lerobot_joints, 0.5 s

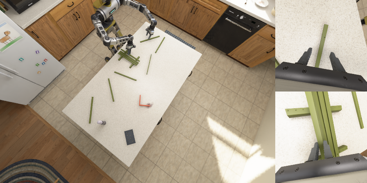R joints 83 29 -100 93 64 -95 65, 490 -186 59, 18 -40 -90, 0 -91 41, 17. L joints 69 31 -66 65 83 -95 -91, 532 187 72, -14 -22 -97, -85 53 0, 60. Torso joints 354. Base. Camera 1098 -901 1364, -15 26 -95, 80 59 4
{"right_j1.pos": 83.3, "right_j2.pos": 28.8, "right_j3.pos": -100.0, "right_j4.pos": 93.0, "right_j5.pos": 63.7, "right_j6.pos": -94.8, "right_j7.pos": 64.7, "right_grip.pos": 15, "left_j1.pos": 69.2, "left_j2.pos": 30.6, "left_j3.pos": -65.7, "left_j4.pos": 64.7, "left_j5.pos": 83.2, "left_j6.pos": -94.5, "left_j7.pos": -91.4, "left_grip.pos": 54, "t1.pos": 353.7, "forward.pos": 0.0, "left.pos": 0.0, "turn_left.pos": 0.0}

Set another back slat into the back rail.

{"right_j1.pos": 82.2, "right_j2.pos": 28.5, "right_j3.pos": -100.3, "right_j4.pos": 92.5, "right_j5.pos": 62.9, "right_j6.pos": -93.8, "right_j7.pos": 64.9, "right_grip.pos": 0, "left_j1.pos": 69.2, "left_j2.pos": 30.7, "left_j3.pos": -65.7, "left_j4.pos": 64.8, "left_j5.pos": 83.2, "left_j6.pos": -94.5, "left_j7.pos": -91.3, "left_grip.pos": 54, "t1.pos": 353.7, "forward.pos": 0.0, "left.pos": 0.0, "turn_left.pos": 0.0}
